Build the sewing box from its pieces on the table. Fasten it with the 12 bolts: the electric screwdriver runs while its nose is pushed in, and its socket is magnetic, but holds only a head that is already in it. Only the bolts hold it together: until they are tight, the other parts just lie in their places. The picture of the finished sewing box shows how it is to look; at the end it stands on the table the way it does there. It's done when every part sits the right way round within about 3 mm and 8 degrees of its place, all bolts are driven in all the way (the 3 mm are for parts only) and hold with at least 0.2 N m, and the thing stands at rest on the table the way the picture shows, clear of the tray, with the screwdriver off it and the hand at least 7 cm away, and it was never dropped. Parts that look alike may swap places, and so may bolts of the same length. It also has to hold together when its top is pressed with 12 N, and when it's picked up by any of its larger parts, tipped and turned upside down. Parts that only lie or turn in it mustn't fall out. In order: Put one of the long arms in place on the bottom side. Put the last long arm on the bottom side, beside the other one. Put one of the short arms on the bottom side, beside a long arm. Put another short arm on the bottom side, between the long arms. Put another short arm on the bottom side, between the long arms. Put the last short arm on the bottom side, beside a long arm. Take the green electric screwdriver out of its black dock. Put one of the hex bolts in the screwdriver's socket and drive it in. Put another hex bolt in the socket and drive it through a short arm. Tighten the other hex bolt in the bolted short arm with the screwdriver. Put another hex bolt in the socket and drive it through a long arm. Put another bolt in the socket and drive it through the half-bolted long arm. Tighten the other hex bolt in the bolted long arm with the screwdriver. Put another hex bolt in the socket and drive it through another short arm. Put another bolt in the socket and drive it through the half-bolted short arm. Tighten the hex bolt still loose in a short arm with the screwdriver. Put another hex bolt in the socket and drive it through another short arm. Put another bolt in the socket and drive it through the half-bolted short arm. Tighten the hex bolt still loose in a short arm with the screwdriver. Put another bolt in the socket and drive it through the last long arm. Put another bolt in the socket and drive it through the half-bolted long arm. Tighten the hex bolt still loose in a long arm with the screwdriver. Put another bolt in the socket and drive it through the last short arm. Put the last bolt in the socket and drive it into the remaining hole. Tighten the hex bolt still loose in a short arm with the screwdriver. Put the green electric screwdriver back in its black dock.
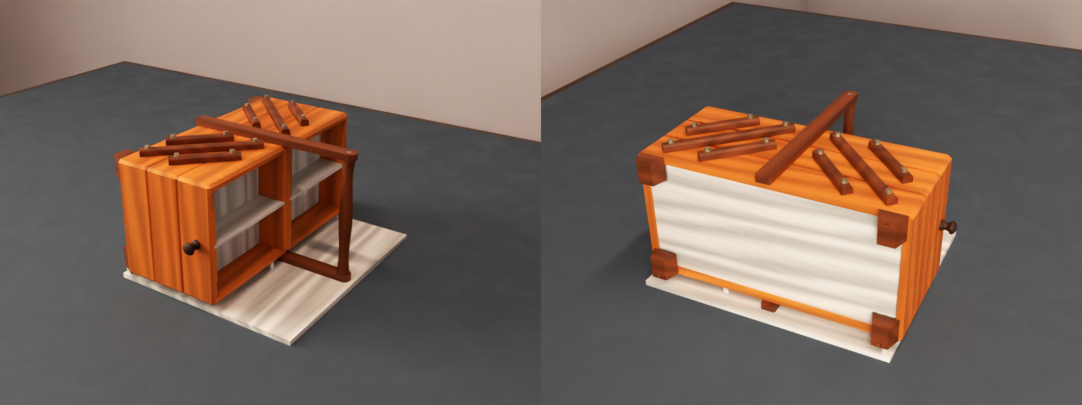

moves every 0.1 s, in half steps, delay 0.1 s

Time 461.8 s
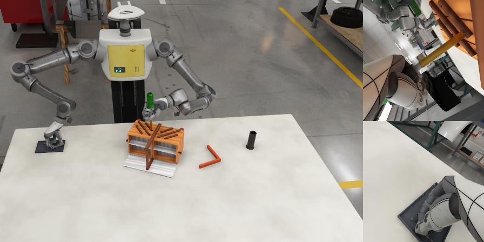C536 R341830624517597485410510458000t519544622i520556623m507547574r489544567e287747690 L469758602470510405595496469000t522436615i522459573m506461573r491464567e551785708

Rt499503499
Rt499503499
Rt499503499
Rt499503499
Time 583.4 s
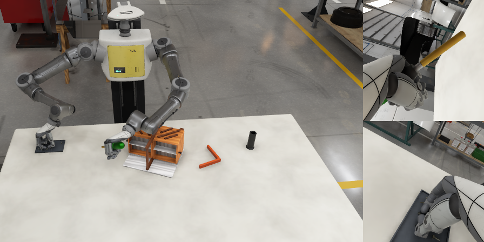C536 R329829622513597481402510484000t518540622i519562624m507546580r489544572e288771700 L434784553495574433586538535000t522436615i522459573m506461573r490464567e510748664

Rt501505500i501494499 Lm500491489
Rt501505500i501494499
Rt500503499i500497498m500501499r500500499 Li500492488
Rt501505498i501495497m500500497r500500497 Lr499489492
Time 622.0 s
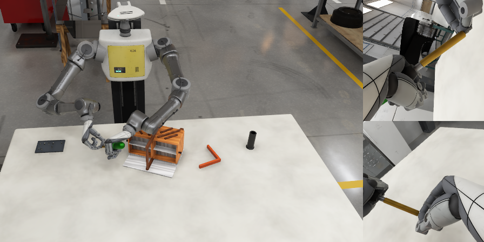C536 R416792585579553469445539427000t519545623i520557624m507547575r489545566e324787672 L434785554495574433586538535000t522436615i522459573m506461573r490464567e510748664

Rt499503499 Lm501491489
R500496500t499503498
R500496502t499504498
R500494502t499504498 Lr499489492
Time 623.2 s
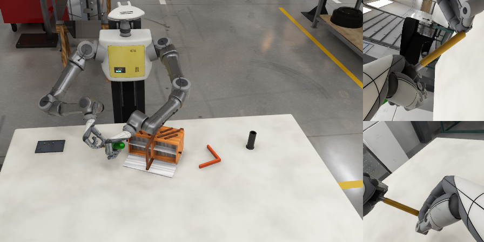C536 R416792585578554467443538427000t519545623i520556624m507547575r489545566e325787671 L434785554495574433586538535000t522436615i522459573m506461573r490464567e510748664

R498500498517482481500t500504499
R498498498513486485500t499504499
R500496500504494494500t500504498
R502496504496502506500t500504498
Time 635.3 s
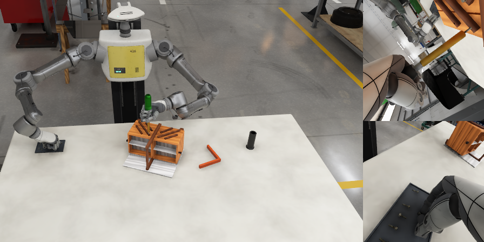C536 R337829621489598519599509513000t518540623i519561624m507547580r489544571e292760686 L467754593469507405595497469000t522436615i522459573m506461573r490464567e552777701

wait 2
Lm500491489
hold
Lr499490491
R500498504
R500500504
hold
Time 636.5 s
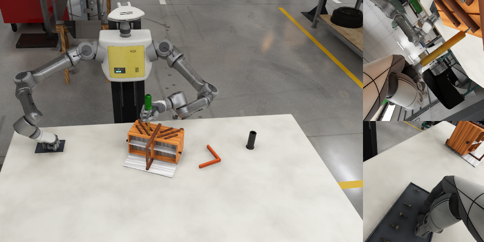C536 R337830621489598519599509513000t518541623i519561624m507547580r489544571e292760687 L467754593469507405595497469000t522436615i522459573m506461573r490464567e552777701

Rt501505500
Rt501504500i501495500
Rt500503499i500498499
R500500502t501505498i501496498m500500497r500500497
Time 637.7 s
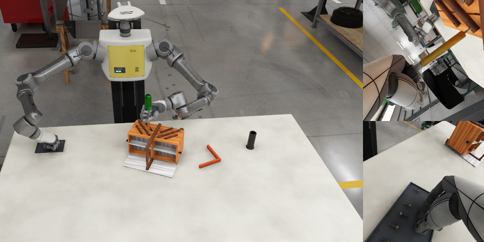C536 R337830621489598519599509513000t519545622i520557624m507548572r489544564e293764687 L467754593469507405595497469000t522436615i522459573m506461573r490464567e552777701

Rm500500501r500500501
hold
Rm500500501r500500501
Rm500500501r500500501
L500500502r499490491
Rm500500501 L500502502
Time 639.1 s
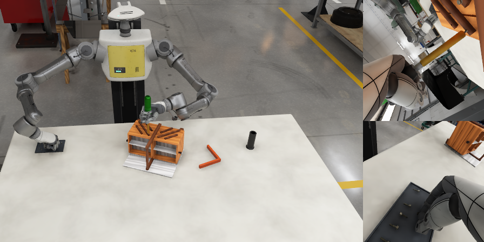C536 R337830621489598519599509513000t519545623i519557624m507547575r489544567e293764687 L466756593469507405595497469000t522436615i522459573m506461573r490464567e551777701

L502498504
L504498506m500491489
L506500504
L506500504r499489492
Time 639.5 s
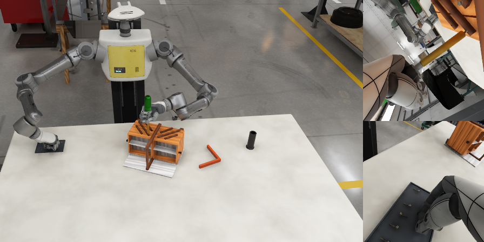C536 R337830621489598519599509513000t519545623i519557624m507547575r489545567e293764687 L467756593469507405595497469000t522436615i522459573m506461573r490464567e552778702

hold
hold
L500498502
L498498502i500492488
hold
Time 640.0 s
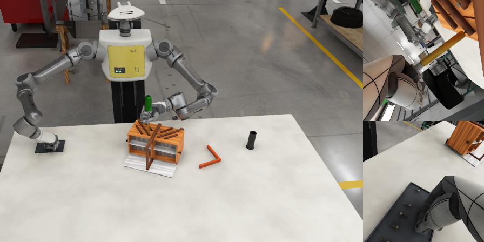C536 R337830621489598519599509513000t519545623i519557624m507547575r489545567e293764687 L467756593469507405595497469000t522436615i522459573m506461573r490464567e552778702

hold
Lm500491489
hold
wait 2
Lr500490491
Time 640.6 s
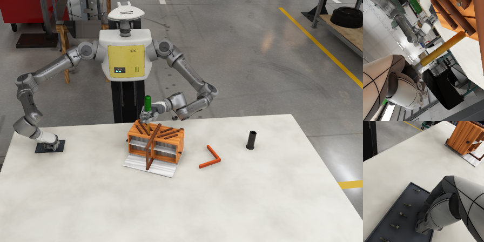C536 R337830621489598519599509513000t519545623i519557624m507547575r489545567e293764687 L466756593469507405595497469000t522436615i521459573m506461573r490464567e552777702

hold
Li501492488
hold
hold
Lm499491489
hold
hold
Lm500491489r499489492
hold
hold
hold
hold
hold
hold
Lr498490491
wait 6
Lr499490491
hold
hold
Lr500489492
hold
hold
Lm501491489
hold
Rt500503499
Rt500503499 Lm500491489
Rt500503499 Lr499490491
Rt500503499 L500498502
Rt500503499 L500500500
Rt500503499 L500504500
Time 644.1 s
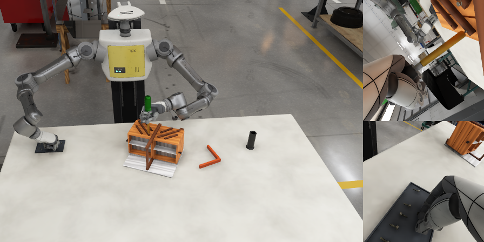C536 R337830621489598519599509513000t519545623i519557624m507547575r489545567e293764687 L466756593469507405595497469000t522436615i522459573m506461573r490464567e551777701

Rt500503499 L500506502
Rt500503499 L500506502500500500500
Rt500503499 L500506502
Rt500503499 L500506502
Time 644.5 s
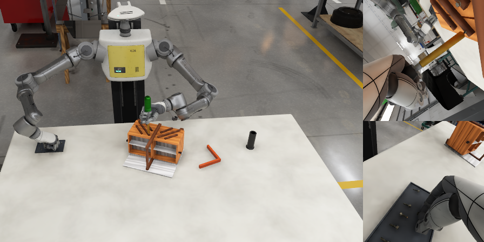C536 R337830621489598519599509513000t519545623i519557624m507547575r489545567e293764687 L466757593469508405595497469000t522436615i522459573m506461573r490464567e551777701

Rt500503499
Rt500503499
Rt500503499 L502504504r498490491
Rt500503499
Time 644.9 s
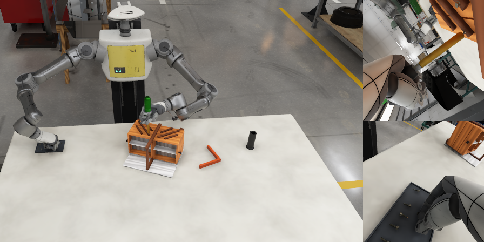C536 R337830621489598519599509513000t519545623i519557624m507547575r489545567e293764687 L466757593469508405595497469000t522436615i522459573m506461573r490464567e552777701

Rt500503499 Lm499491489
Rt500503499
Rt500503499 Lr499489492
Rt500503499 L502504502m500491489
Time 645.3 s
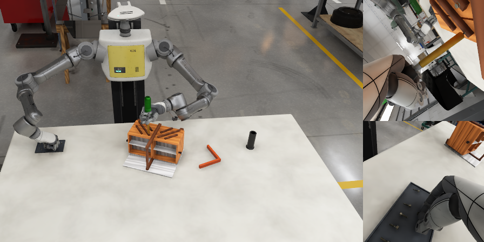C536 R337830621489598519599509513000t519545623i519557624m507547575r489545567e293764687 L466757593469508405595497469000t522436615i522459573m505461573r489464567e551777701

Rt500503499
Rt500503499
Rt500503499
Rt500503499 Lr500489492
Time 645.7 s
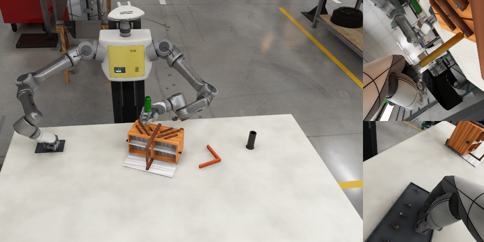C536 R337830621489598519599509513000t519545623i519557624m507547575r489545567e293764687 L466757593469508405595497469000t522436615i522459573m506461573r489464567e551777701

Rt500503499 Li501493487
Rt500503499
Rt500503499 Lm501491489
Rt500503499 L502504502
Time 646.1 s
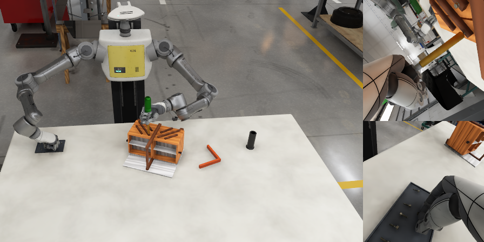C536 R337830621489598519599509513000t519545623i519557624m507547575r489545567e293764687 L466757593469508405595497469000t522436615i522459573m506461573r490464567e551778701

Rt500503499
Rt500503499
Rt500503499 L500504504m500491489r499490491
hold
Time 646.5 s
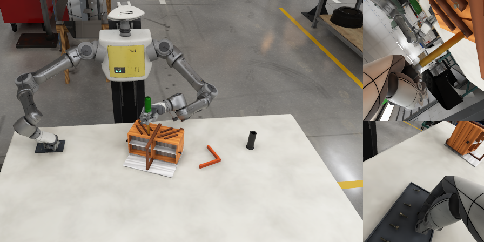C536 R337830621489598519599509513000t519545623i519557624m507547575r489545567e293764687 L466757593469508405595497469000t522436615i522459572m506461573r490464567e551778702

hold
L502504502i501492488
hold
hold
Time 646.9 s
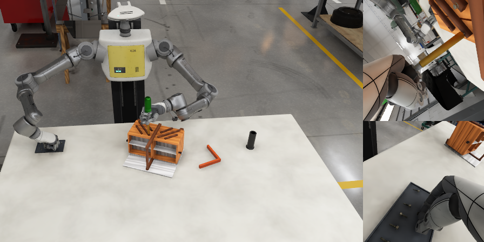C536 R337830621489598519599509513000t519545623i519557624m507547575r489545567e293764687 L466757593469508405595497469000t522436615i522459572m506461573r490464567e551778702

hold
hold
L500504504
hold
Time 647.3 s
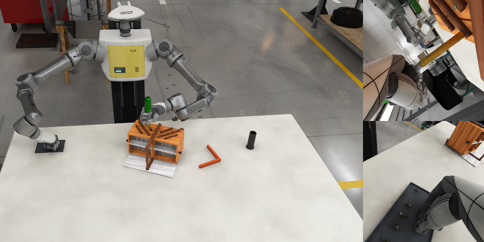C536 R337830621489598519599509513000t519545623i519557624m507547575r489545567e293764687 L467758593469508405595497469000t522436615i522459572m506461573r490464567e551778702

L500504502
Lr499489492
Li500492488
L502504502m499491489
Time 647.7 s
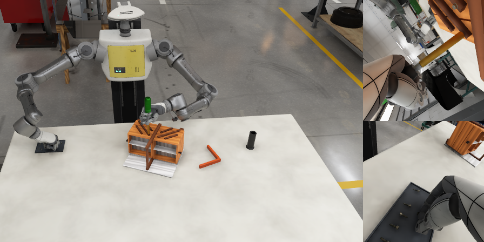C536 R337830621489598519599509513000t519545623i519557624m507547575r489545567e293764687 L466758593469508405595497469000t522436615i522459572m506461573r490464567e551778702

hold
hold
L500504502
Lm500491489
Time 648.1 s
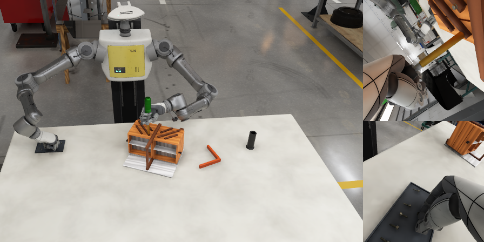C536 R337830621489598519599509513000t519545623i519557624m507547575r489545567e293764687 L466758593469508405595497469000t522436615i521459573m505461573r490464567e551778702

hold
L502504504i501492488
hold
L500504502
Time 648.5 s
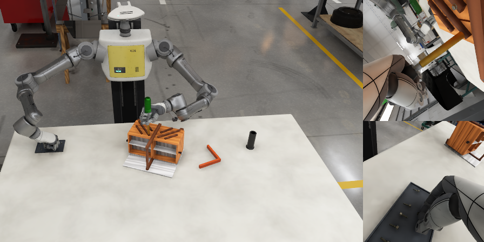C536 R337830621489598519599509513000t519545623i519557624m507547575r489545567e293764687 L466758593469508405595497469000t522436615i521459572m506461573r490464567e551778702

L500504502
Rt500503498 Lm501490491r499490493
Rt500503498
Rt500503499
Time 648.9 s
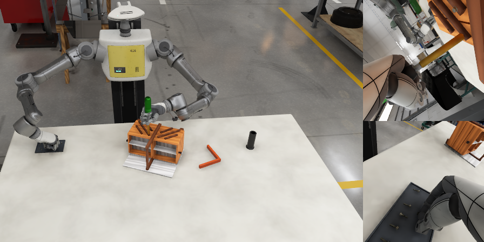C536 R337830621489598519599509513000t519545622i519557624m507547575r489545567e293764687 L467758593469509405595497469000t522436615i521459572m506461572r490463566e552777702

Rt500503499 Lm500490491
Rt500504499 L498504500
Rt500503499
Rt500503499 Li501492489
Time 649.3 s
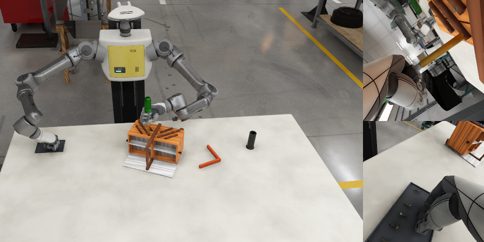C536 R337830621489598519599509513000t519545623i519557624m507547575r489545567e293764687 L466758593469509405595497469000t522436615i521459572m506461572r490463566e552778702

Rt500503499 L500504500
Rt500503499
Rt500503499 Lm501490492
Rt500503499
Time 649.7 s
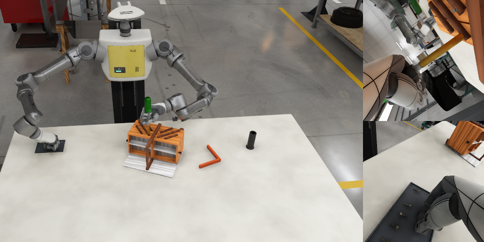C536 R337830621489598519599509513000t519545623i519557624m507547575r489545567e293764687 L467758593469509405595497469000t522436615i521459572m506460572r490463566e552777702

Rt500503499
Rt500503499
Rt500503499
Rt500503499 Li502492490
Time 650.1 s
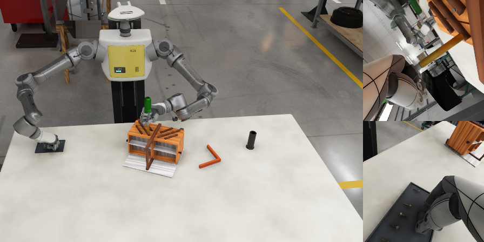C536 R337830621489598519599509513000t519545623i519557624m507547575r489545567e293764687 L467758593469509405595497469000t522436615i521459572m506460572r490463566e552777702

Rt500503499
Rt500503499 L500502500
Rt500503499 L500498500
Rt500503499 L500492500
Rt500503499 L498486502m500490491
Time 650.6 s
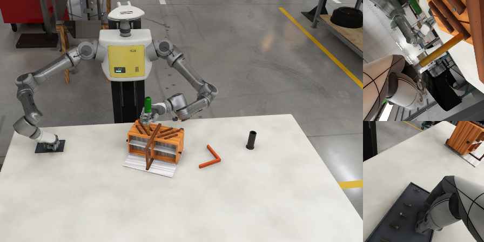C536 R337830621489598519599509513000t519545623i519557624m507547575r489545567e293764687 L467758593469509405595497468000t523436615i522459572m506460573r490463566e552777701

Rt500503499 L498480502
Rt500503499 L498472504
Rt500503499 L491478517i500492489
Rt500503499 L484488535
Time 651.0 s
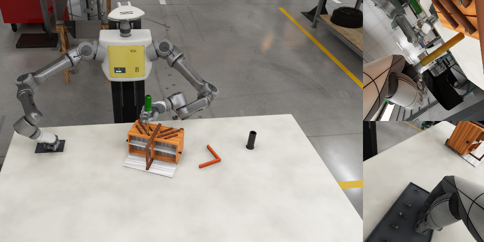C536 R337830621489598519599509513000t519545623i519557624m507547575r489545567e293764687 L466754593469507405595497469000t523436615i522458572m506460572r490463566e553775701

Rt500503499 L477494551m499491491
Rt500503499 L472496560
Rt500503499 L468496564e519480513
Rt500503499 L466496564i501493489
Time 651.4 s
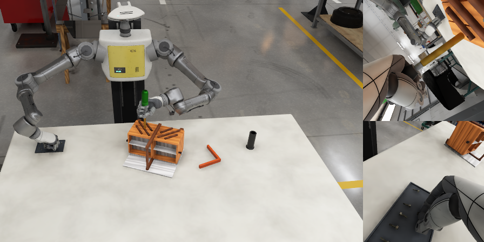C536 R337830621489598519599509513000t519545623i519557624m507547575r489545567e293764687 L460753604469507405595497469000t523436615i522458572m506460572r490463566e558770705

Rt500503499 L468498562
Rt500503499 L468498562e528428498
Rt500503499 L477502545
Rt500503499 L486506525
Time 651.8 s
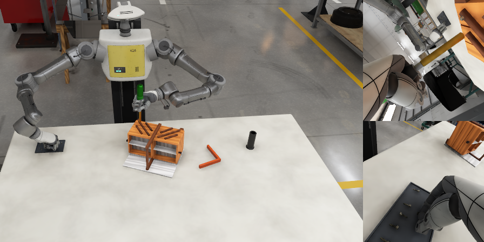C536 R337830621489598519599509513000t519545623i519557624m507547575r489545567e293764687 L453753617469506405595497469000t523436615i522458572m506460572r490463566e564757706

Rt500503499 L493506510e494518500
Rt500503499 L498504504
Rt500503499 L498504502
Rt500503499 L498506502m500491491
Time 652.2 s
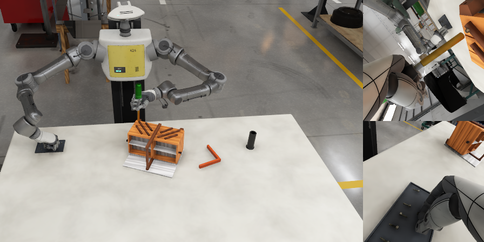C536 R337830621489598519599509513000t519545623i519557624m507547575r489545567e293764687 L452756618469507405595497469000t523436615i522458572m506460572r490463566e563760706

Rt500503499 L500504500
Rt500503499 L502502500
Rt500503499 L502502502
Rt500503499 L500502504
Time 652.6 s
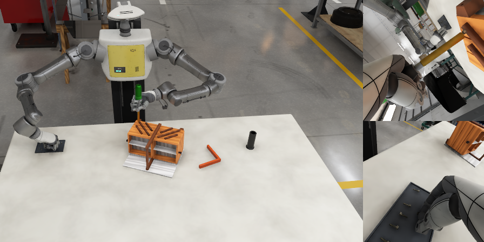C536 R337830621489598519599509513000t519545623i519557624m507547575r489545567e293764687 L452756618469507405595497469000t523436615i522458572m506460572r490463566e563761706

Rt500503499 L500504504
Rt500503499
Rt500503499 L500502502m501490492
Rt500503499 L500502500
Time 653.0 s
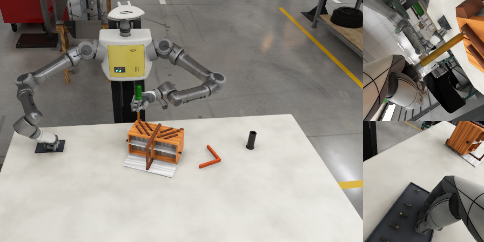C536 R337830621489598519599509513000t519545623i519557624m507547575r489545567e293764687 L452757618469508405595497469000t523436615i522458572m506460572r490463566e563761706

Rt500503499 L500504502
Rt500503499 L500504504
Rt500503499 L500504506m500491491
Rt500503499 L500506504
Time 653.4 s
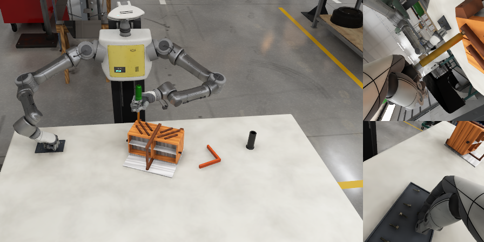C536 R337830621489598519599509513000t519545623i519557624m507547575r489545567e293764687 L452757618469508405595498469000t523436615i522458572m506460572r490463566e563761706

Rt500503499
Rt500503499 Li500493489
Rt500503499 L498504502
Rt500503499
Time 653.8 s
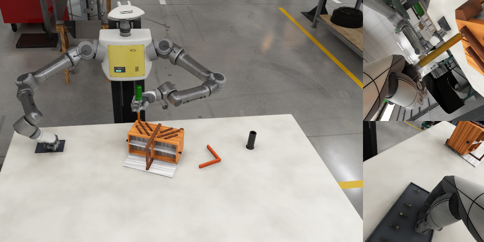C536 R337830621489598519599509513000t519545623i519557624m507547575r489545567e293764687 L453758618469509405595498469000t523436615i522458572m506460572r490463566e563761706

Rt500503499 L498504502
Rt500503499 Li501493489
Rt500503499 L498504502r499490492
Rt500503499 Lm499490492
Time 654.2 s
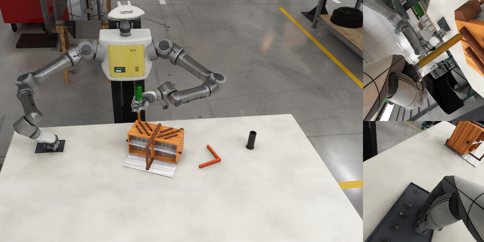C536 R337830621489598519599509513000t519545623i519557624m507547575r489545567e293764687 L453758618469510405595497468000t523436615i522458572m506460572r490463566e563761706

Rt500503499 L496504502
Rt500503499
Rt500503499
Rt500503499 Lm500490492
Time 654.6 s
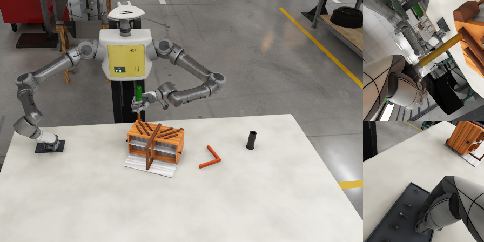C536 R337830621489598519599509513000t519545623i519557624m507547575r489545567e293764687 L453758618469510406595497468000t523436615i522458571m505460572r490463566e563761706

Rt500503499 L496504502
Rt500503499
Rt500503499
Rt500503499
